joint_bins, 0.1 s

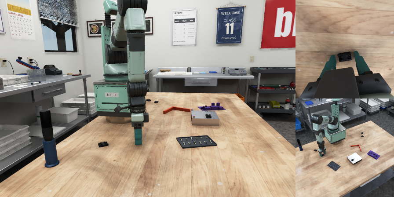R joints 57 54 1 131 6 -5 -76, 180 -302 17, 1 0 -100, 23 -97 0, 56. Camera 391 -1065 372, -21 95 -22, 98 21 -2

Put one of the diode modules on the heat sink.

128 128 128 128 128 128 128 151
